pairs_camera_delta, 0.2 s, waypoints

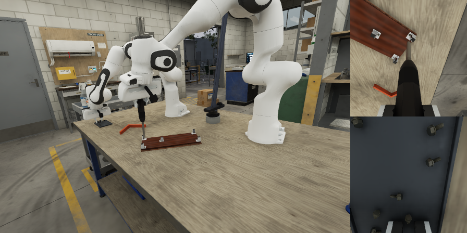R -606 37 1321, 7 95 30, -75 25 -61, 13. L -157 -59 763, -13 85 50, -74 25 -62, 28. Camera 1168, -7 -95 -30

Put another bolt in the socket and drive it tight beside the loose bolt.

R: position x=+0 y=+0 z=+0 grip=-6 | L: position x=+0 y=-1 z=+0 grip=-28
